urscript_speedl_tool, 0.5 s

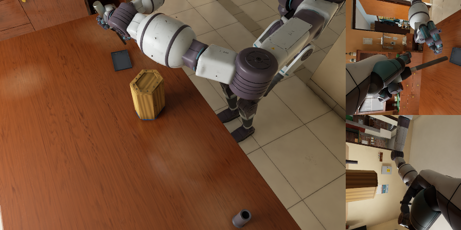R -215 780 943, -37 10 -92, 70 -62 -35, 0, tips 25 50 133, 28 66 135, 9 56 79. L -306 659 859, -77 63 11, -4 13 -99, 0, tips 85 -117 98, 31 -42 85, 7 -41 71. Base. Camera 1008, 0 83 55, 100 -1 0

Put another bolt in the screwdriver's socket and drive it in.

speedl(in_tool([0.001, 0.056, 0.041, -0.22, 0.45, -0.45]), a=5) # right
rq_move(255) # right
set_thumb([0.000, 0.000, 0.000]) # right
set_index([0.000, 0.000, 0.000]) # right
set_middle([0.000, 0.000, 0.000]) # right
speedl(in_tool([0.000, 0.000, 0.000, 0.00, 0.00, 0.00]), a=5) # left
rq_move(255) # left
set_thumb([0.000, 0.000, 0.000]) # left
set_index([0.000, 0.000, 0.000]) # left
set_middle([0.000, 0.000, 0.000]) # left
set_base([0.000, 0.000, 0.000])
